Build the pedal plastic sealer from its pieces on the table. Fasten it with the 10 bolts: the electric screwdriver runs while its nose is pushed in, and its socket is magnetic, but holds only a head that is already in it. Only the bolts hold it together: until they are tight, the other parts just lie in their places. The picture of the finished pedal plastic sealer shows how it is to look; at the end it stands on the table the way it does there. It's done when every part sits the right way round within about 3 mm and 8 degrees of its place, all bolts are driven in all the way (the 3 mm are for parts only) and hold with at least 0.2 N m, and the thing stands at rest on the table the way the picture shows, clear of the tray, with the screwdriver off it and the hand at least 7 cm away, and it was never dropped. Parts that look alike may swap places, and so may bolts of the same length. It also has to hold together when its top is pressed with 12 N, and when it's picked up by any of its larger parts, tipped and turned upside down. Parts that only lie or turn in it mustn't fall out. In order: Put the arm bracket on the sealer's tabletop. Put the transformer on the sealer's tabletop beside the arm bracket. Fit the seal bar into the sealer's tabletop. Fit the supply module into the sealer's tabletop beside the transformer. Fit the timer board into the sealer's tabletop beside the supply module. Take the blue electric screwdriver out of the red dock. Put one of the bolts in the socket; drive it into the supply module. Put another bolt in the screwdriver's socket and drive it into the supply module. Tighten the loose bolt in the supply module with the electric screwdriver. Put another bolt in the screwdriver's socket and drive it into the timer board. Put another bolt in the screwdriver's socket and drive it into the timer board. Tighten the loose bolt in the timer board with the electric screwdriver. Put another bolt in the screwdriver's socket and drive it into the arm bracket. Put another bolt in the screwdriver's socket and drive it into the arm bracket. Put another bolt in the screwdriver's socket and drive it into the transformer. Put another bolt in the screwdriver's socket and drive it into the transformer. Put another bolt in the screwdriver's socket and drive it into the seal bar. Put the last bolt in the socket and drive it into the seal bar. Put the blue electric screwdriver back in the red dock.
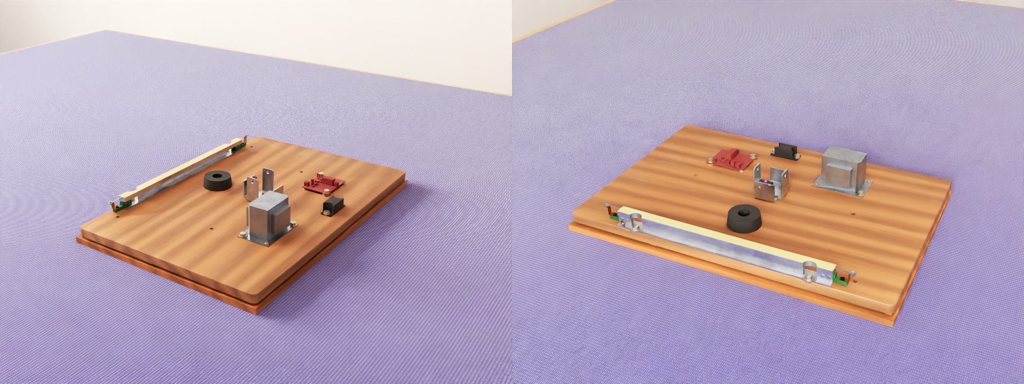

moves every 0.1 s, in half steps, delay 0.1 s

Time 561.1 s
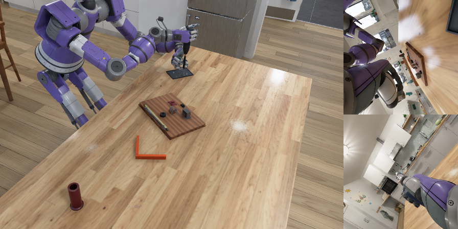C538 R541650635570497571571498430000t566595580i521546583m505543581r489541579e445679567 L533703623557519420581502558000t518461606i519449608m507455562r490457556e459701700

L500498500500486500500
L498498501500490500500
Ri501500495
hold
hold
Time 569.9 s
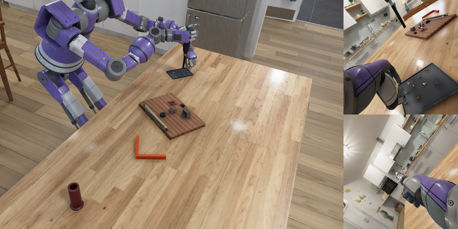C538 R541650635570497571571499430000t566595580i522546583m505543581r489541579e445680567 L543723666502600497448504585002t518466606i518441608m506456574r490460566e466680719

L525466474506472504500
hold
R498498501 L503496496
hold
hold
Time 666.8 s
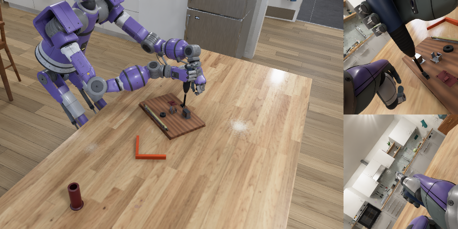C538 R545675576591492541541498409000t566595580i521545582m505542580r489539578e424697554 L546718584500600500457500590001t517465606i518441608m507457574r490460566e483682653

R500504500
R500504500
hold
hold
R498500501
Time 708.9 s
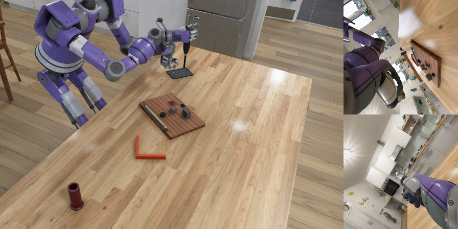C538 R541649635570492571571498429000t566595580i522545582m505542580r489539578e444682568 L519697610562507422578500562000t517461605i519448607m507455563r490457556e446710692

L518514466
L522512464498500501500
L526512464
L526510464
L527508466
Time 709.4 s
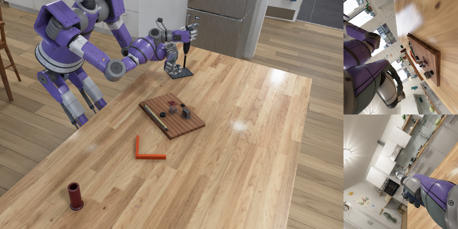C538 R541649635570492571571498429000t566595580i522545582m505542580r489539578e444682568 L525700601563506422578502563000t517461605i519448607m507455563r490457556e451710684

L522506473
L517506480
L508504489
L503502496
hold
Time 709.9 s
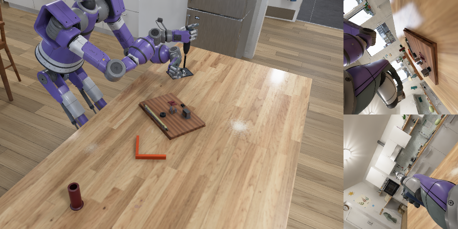C538 R541649635570492571571498430000t566595580i522545582m505542580r489539578e444682568 L529701596563506422578502563000t517461605i519448607m507455563r490457556e454709679

hold
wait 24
L496502505500498500500
L492504511501496502500
L481510521502492504500
L471516531502488504500
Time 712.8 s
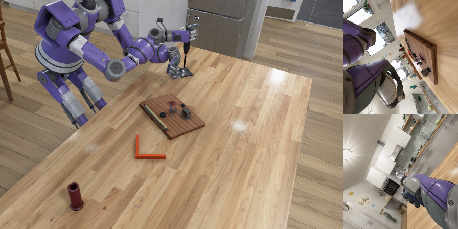C538 R541649635570492571571498430000t566595580i522545582m505542580r489539578e444682568 L527702598565508424576502565000t517461605i519448607m507455563r490457556e451710682

L467518537502486504500
L470518538502486504500
L479516538504486503500
L492514538504486503500
L509508540503484505500
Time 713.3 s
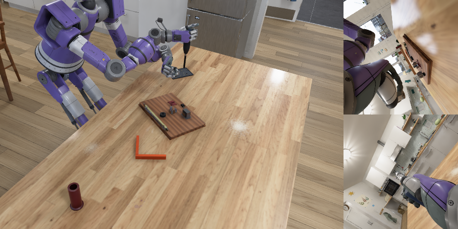C538 R541649635570492571571498430000t566595580i522545582m505542580r489539578e444682568 L521707608574512433567503574000t517461605i519448607m507455563r490457556e439713689

L524506542503482505500
L535504543505482504500
L542504543505482506500
L539500541505482504500
L533496533504484503500
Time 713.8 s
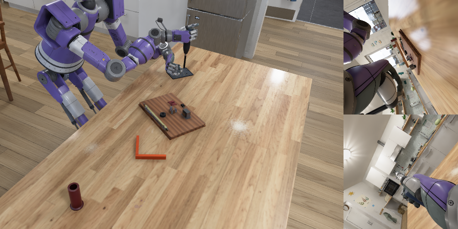C538 R541649635570492571571498430000t566595580i522545582m505542580r489539578e444682568 L530708620582518446554503584000t517461605i519448607m507455563r490457556e439712693

L520492521504490503500
L510486511
L502486504500498500500e501502497
L498488501
hold
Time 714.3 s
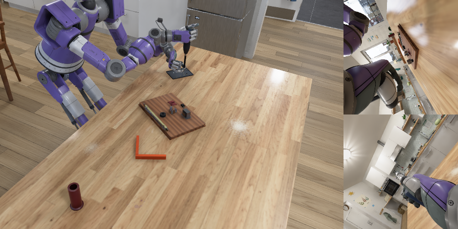C538 R541649635570492571571498430000t566595580i522545582m505542580r489539578e444682568 L533706623585519450550502587000t517461605i519448607m507455563r490457556e440712694

hold
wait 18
L500498500
L500496500
L502494499
hold
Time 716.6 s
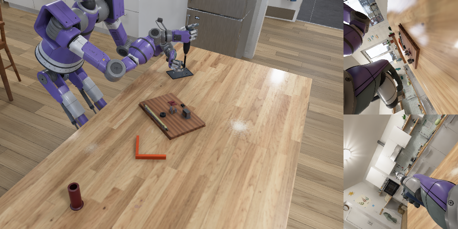C538 R541649635570492571571498430000t566595580i522545582m505542580r489539578e444682568 L533705623585519451550502587000t517461605i519448607m507455563r490457556e440711694

L502496499
hold
L501498502
Lt500497499i500503499m500500501r500500501
hold
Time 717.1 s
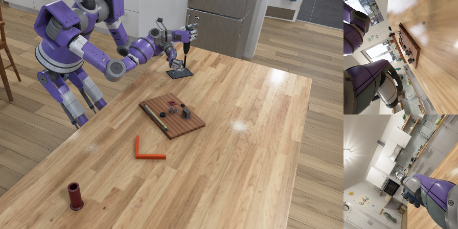C538 R541649635570492571571498430000t566595580i522545582m505542580r489539578e444682568 L533704623585519450550502587000t518460605i519448607m507455563r490457556e441711694

L498498501m500500502r500501502
hold
hold
L497498499i501503498
hold
L499498498
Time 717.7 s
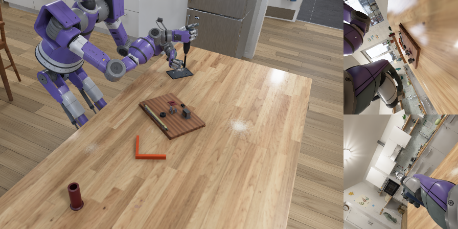C538 R541649635570492571571498430000t566595580i522545582m505542580r489539578e444682568 L533704623585519451550502587000t518460606i519448608m507455565r490458558e440711694

L501498497m500500501
hold
hold
L502498499
hold
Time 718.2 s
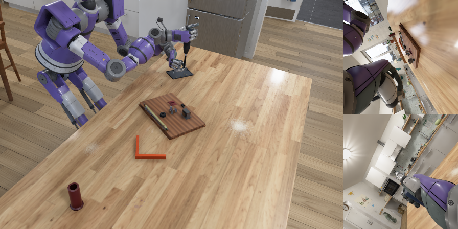C538 R541649635570492571571498430000t566595580i522545582m505542580r489539578e444681568 L533704622585519451550502587000t518460606i520448608m507455566r490458558e441711694

L503498501
hold
L501498502
L501498502
hold
L499498503
hold
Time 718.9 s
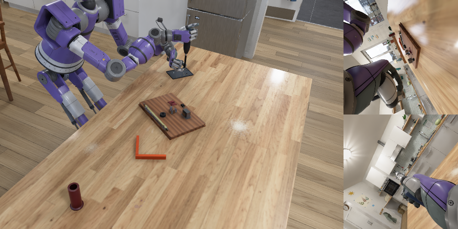C538 R541649635570492571571498430000t566595580i522545582m505542580r489539578e444681568 L534704623585519450550502587000t518460606i520448608m507455566r490458558e441711694

hold
L498498501
hold
L497498499
L499498498m500500499
Lt500496498i500504498r500500499
Lm500500498r500499499
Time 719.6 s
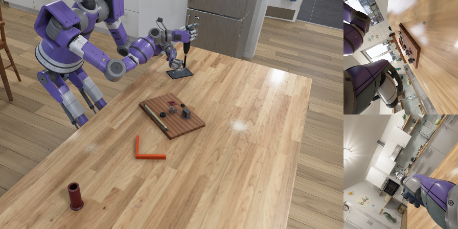C538 R541649635570492571571498430000t566595580i522545582m505542580r489539578e444681568 L533704623585519451550502587000t518460606i520448608m507455565r490458558e441711694

hold
Lr500499499
Lm500500499
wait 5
Lt500495497i501505497
L500502500
L499504498
L499504498t500494497
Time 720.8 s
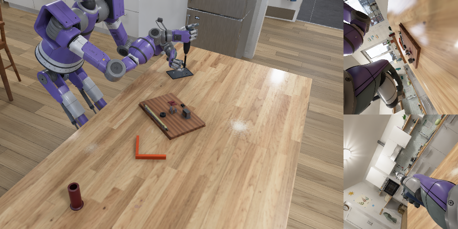C538 R541649635570492571571498430000t565595580i522545582m505542580r489539578e444682568 L533704623585519451550502587000t518460606i519448608m507455563r490457556e441711694

hold
hold
hold
hold
hold
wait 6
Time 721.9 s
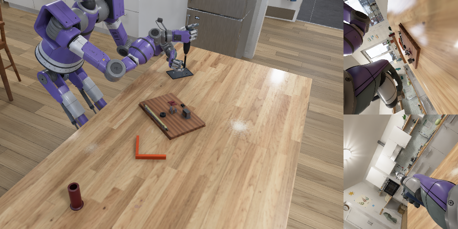C538 R541649635570492571571498430000t565595580i522545582m505542580r489539578e444682568 L533704623585519451550502587000t517460606i519449608m507455563r490457556e441711694

hold
hold
Lt501497499i501504498m500500501r500501501
Lm500500502r500501502
Lm500500503
Lt501496498r500501502
hold
Lm500500501
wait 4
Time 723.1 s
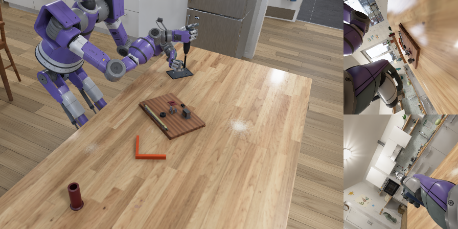C538 R541649635570492571571498430000t565595580i522545582m505542580r489539578e444681568 L533704623585519450550502587000t517459606i520450607m507456567r490458559e441711694

Lr500500501
L502496499
hold
L501496502
hold
L498498501
L498502501i500503498
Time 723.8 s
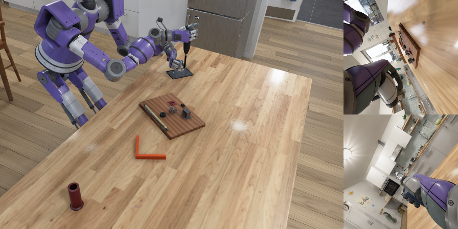C538 R541649635570492571571497430000t565595580i522545582m505542580r489539578e444681568 L533704623585519450550502587000t517459606i520450607m507456567r490458560e441711694

hold
hold
L500496500
L500494500
hold
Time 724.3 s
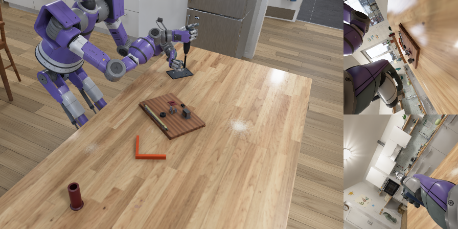C538 R541649635570492571571498430000t565595580i522545582m505542580r489539578e444681568 L533704623585519451550502587000t517459606i519450607m507456567r490458560e441711694

hold
L500498500
L499500498
hold
hold
L500498500
L500496500
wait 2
L503498501
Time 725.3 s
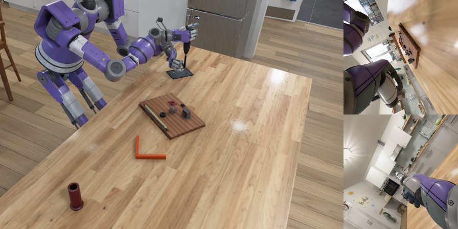C538 R541649635570492571571498430000t565595580i522545582m505542580r489539578e444681568 L533704623585519450550502587000t517459606i519450607m507456567r490458560e441711694

L503500501
hold
hold
L500496500
hold
hold
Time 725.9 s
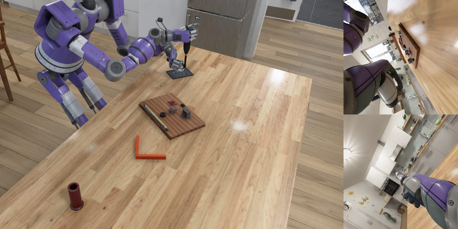C538 R541649635570492571571497430000t565595580i522545582m505542580r489539578e444681568 L534704623585519451550502587000t517459606i519450607m507456567r490458560e441711694

L500496500
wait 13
Lt501497498i501502498m499501501
Lt501500499i500498499m499501503r500501503
Lt500504500i499493500m500501505r500501505
Lt500506500i499492501m500500503r500501505
Li498492502m500500502
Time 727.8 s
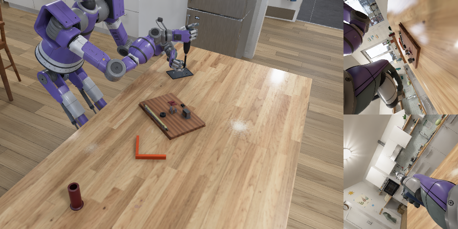C538 R541649635570493571571498430000t565595580i522545582m505542580r489539578e444681568 L534704623585519450550502587000t518462606i519444607m506457571r490460564e441711694

Lt500503501i499495501m500500502r500500502
Li500499500
Lm500500502
Li500501500m500500502
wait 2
L498502501
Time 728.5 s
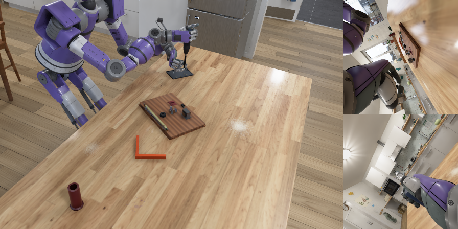C538 R541649635570492571571498430000t565595580i522545582m505542580r489539578e444682568 L534704623585519451550502587002t518465607i518441608m506457574r490460566e441711694

L493502504
L482502509
L480502519500498504500
L483504529500494513500
L498504539501488524500
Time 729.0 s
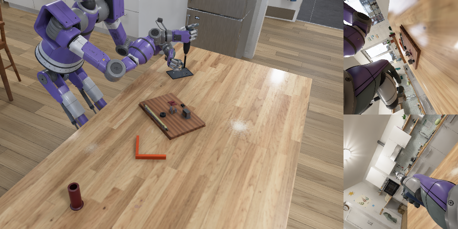C538 R541649635570492571571498430000t565595580i522545582m505542580r489539578e444682568 L530704626585523452548504587002t518465607i518441608m506457574r490460566e438711697

L517504550502478539500
L532500553503472550500e531484518
L538496548504472556500
L535494529507474557500
L529492508509476558500
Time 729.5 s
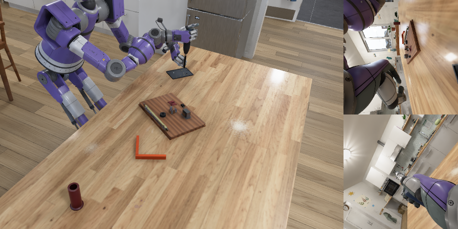C538 R541649635570492571571498430000t565595580i522545582m505542580r489539578e444682568 L537706638576559471524516596002t518465607i518441608m506457574r490460566e447707701

L528488493510478560500e585466477
L527488486510478560500
L527488482510480560500
L527488482511480562500
L527488482512480559500
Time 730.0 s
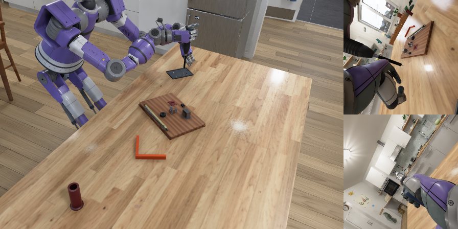C538 R541649635570492571571498429000t565595580i522545582m505542580r489539578e444682568 L543705636538592490497512599002t518465607i518441608m506457574r490460566e469696693

L527490482511482557500
L521494485509484549500
L517494489506488538500
L511496495504492521500
hold
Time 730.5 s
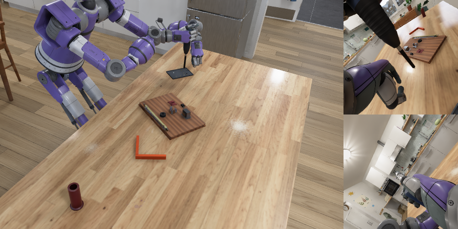C538 R541649635570492571571498429000t565595580i522545582m505542580r489539578e444682568 L547703633501600500482500598002t518465607i518441608m506457574r490460566e483683682

L499500498501500502500
hold
L500500500
hold
hold
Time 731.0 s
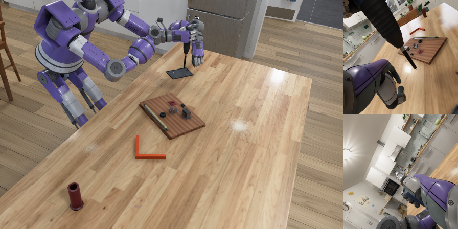C538 R541649635570492571571498430000t565595580i522545582m505542580r489539578e444682568 L547703633500600500482500598002t518465607i518441608m506457574r490460566e483683682

hold
hold
hold
hold
hold
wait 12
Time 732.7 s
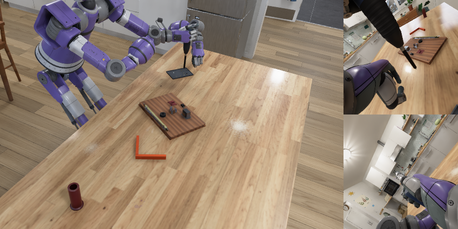C538 R541649635570492571571498430000t565595580i522545582m505542580r489539578e444682568 L547703633500600500482500598002t518465607i518441608m506457574r490460566e483683682

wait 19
R499498498 L499500498
R500498491e503494487 L498504487500498500500
R501500479498504501500e502490479 L498508474500494500500
R499500462498508501500 L498514452500492500500
R497498445498510501500e490498467 L497518432499488498500
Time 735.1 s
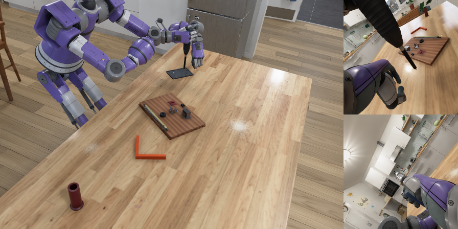C538 R541649631572492569569498428000t565595580i522545582m505542580r489539578e443681565 L546705628500600500479500598002t518465607i518441608m506457574r490460566e483684679

R498500427498512501500 L493528412499486498500
R501502414500516500500e482504455 L492534401500484500500
R501508410500516500500 L489538395500482500500
R501512410498516501500e476506458 L490534397499482498500
R500518412498516501500 L490528406499484498500
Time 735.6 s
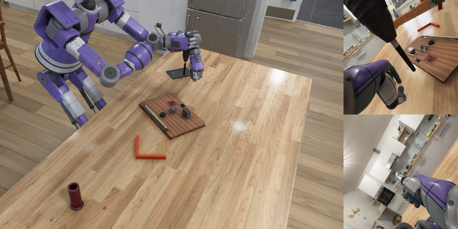C538 R541651609580492559559498419000t565595580i522545582m505542580r489539578e438683554 L544713603500600500465500594002t518465607i518441608m506457574r490460566e481688665

R501528414498516501500e471512465 L489524418499486498500
R501538419500516500500 L492518441500490500500e500496473
R500540421500514500500 L497510463500492500500e505490493
R501544432499512503500e462540501 L501504484
R500544444499512503500
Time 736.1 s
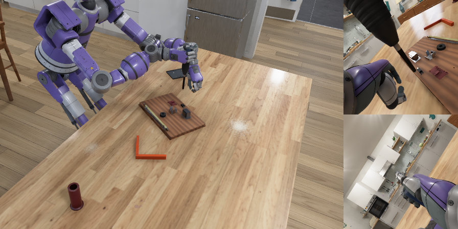C538 R542660588587492548548497412000t565595580i522545582m505542580r489539578e429689548 L543717589500600500457499590002t518465607i518441608m506457574r490460566e480686658

R501548462
R501544475500506500500 L500500500
R501542488
R499534498
R499522503e493506504
